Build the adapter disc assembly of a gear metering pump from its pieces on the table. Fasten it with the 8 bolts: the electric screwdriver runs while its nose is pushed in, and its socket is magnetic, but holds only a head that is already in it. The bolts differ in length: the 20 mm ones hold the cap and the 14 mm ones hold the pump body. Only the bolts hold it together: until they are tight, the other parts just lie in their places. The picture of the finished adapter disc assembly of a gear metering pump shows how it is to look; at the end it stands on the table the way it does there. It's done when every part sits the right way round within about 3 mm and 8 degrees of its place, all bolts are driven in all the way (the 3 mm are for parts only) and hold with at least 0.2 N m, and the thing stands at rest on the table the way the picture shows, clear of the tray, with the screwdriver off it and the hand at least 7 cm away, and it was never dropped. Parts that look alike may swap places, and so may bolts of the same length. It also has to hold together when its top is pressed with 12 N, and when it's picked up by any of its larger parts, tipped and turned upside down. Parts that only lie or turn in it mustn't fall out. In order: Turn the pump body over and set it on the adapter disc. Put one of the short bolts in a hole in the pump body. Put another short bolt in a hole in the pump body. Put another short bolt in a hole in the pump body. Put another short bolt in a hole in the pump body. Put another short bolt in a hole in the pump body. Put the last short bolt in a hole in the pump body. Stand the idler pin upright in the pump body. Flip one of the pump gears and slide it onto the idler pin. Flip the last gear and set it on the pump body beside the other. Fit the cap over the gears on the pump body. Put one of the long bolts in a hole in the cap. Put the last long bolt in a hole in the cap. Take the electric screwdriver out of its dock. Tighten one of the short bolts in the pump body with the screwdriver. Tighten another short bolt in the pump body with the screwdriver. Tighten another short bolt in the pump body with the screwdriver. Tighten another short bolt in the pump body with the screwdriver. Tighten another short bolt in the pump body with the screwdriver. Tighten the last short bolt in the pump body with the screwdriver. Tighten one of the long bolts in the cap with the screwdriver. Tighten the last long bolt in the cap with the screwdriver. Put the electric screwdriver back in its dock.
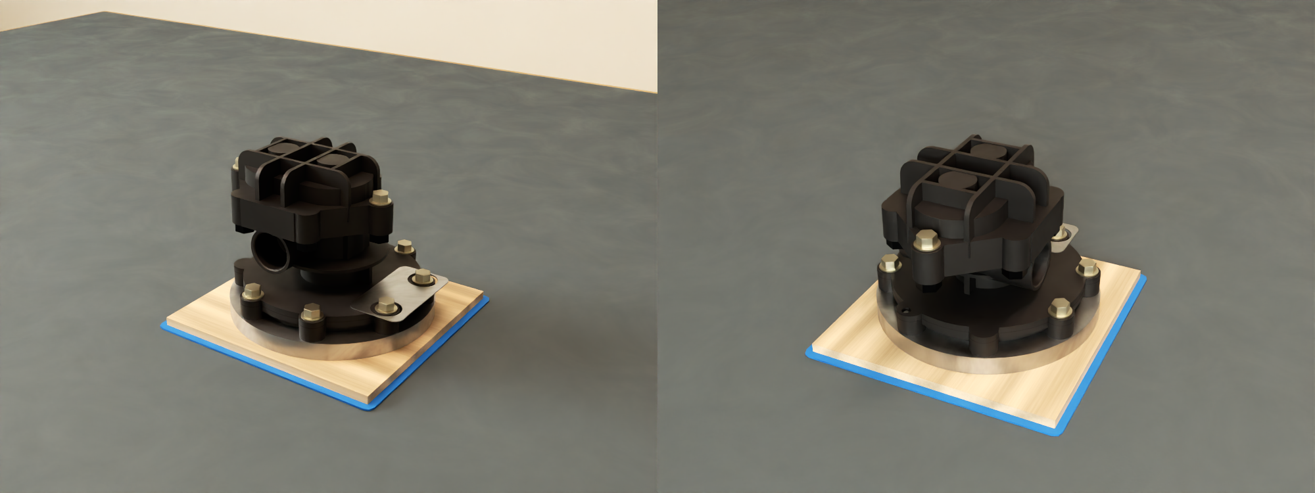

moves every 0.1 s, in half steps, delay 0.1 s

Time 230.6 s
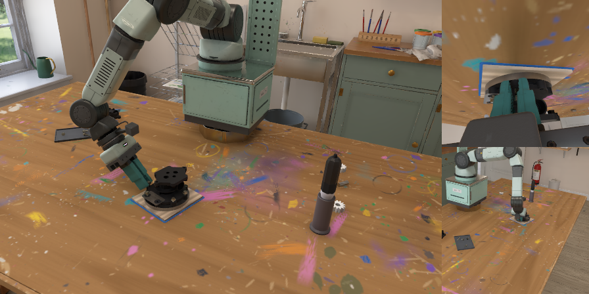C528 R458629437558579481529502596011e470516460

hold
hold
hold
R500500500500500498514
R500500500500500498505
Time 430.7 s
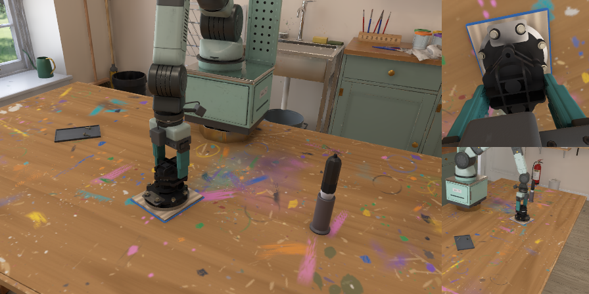C528 R474616436500600500424500565073e482484472

R504502498
R502504496
hold
R501502494
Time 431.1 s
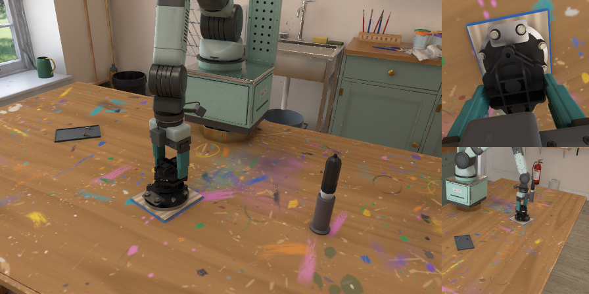C528 R474616435500600501424499565073e483485472

hold
R499502494
R497502494
R497502492
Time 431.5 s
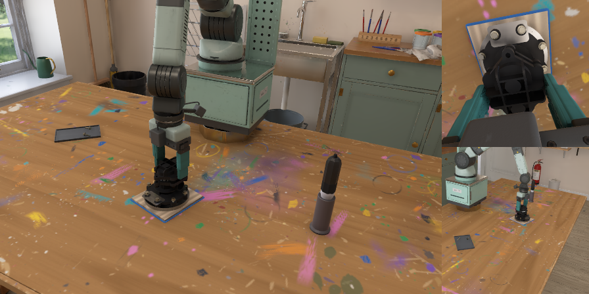C528 R474616435500600501424499565073e482485472

R495502494
R496502496
hold
R496502498
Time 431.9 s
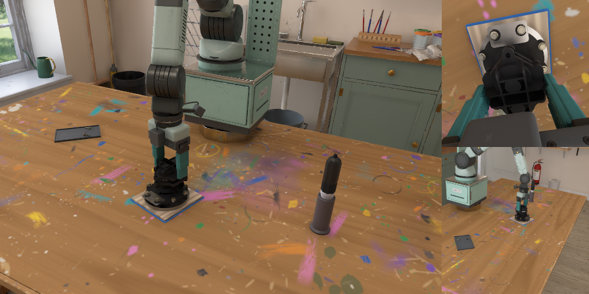C528 R474616435501600501424500565073e482485472

R498502500
R498502502
R500502502
hold
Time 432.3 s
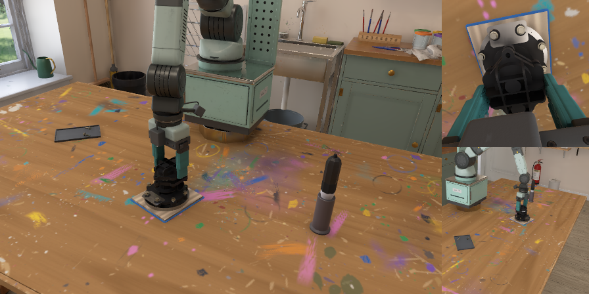C528 R474616436500600500424500565073e482485472

hold
R500502502
R498502504
R500504504
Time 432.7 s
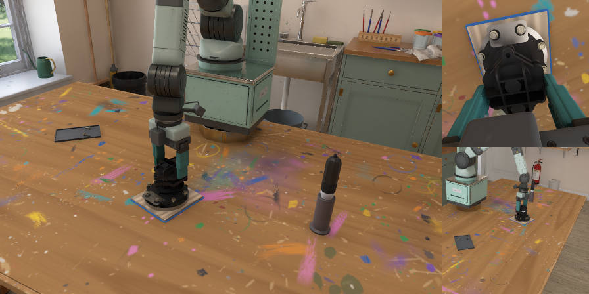C528 R474616436500600500424500565073e482485472

R501504506
R501504506500500500500
R503504506
hold
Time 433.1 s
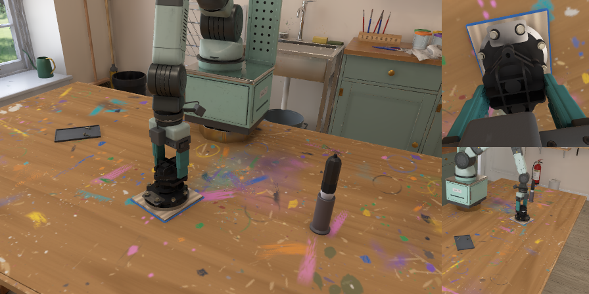C528 R474616436500600499424501565073e482484472

R505504506
R505504506
R506504503
hold
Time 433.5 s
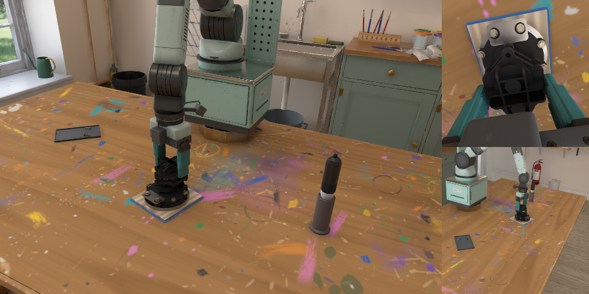C528 R475616436500600499424501565073e482484472

R506504499
R504504498
R504504498
R504504498
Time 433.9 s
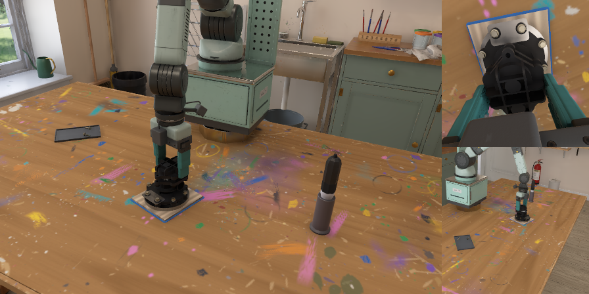C528 R475616436500600500424500565073e483484472

R502504498
R500504498
hold
R504502500
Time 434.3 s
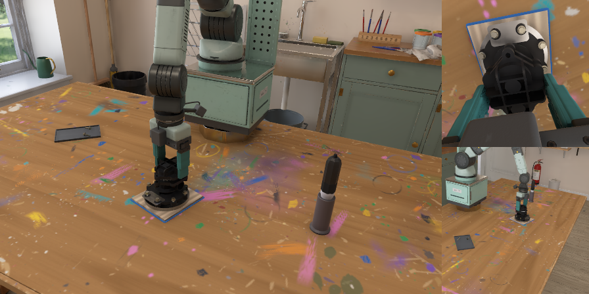C528 R475616436500600500424500565073e482484472

hold
R502504500
R500504500500498500500
hold
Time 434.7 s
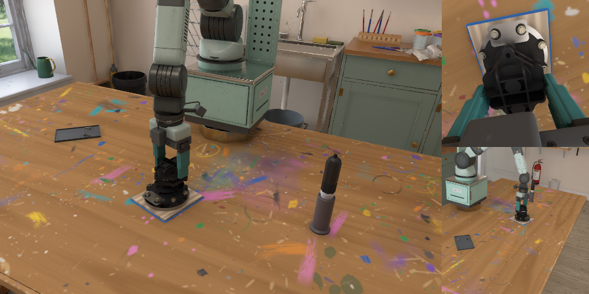C528 R475616436500600500424500565073e483484472

hold
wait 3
R500504502
hold
R502504500500502498500
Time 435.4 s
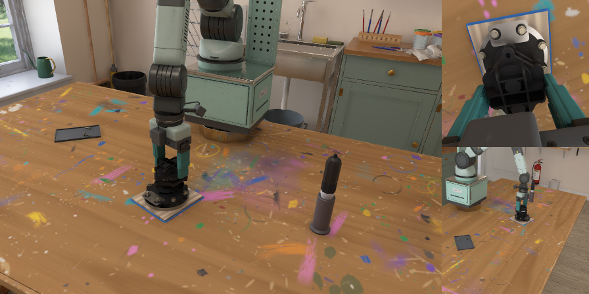C528 R475616436500600500423500564073e482484472

hold
R500502502500500500500
R502504502500494500500
R502504502500494500500
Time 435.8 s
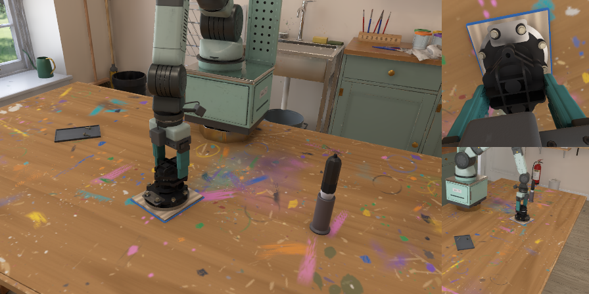C528 R475616436500600500424500565073e482485472

R502502500500500500500
R502504502500504500500
R502504502500506500500
R502502502500502500500
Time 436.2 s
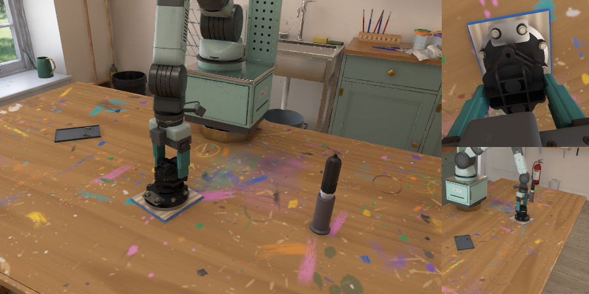C528 R475616436500600500423500564073e482484472

R502504500500496500500
R502504500500494500500
hold
R502502500500504498500
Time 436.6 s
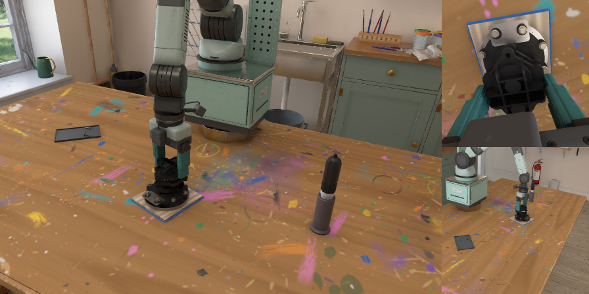C528 R475616436500600500422500563073e482484472

R500502500500506498500
hold
R502504500500498500500
R500504500500494500500
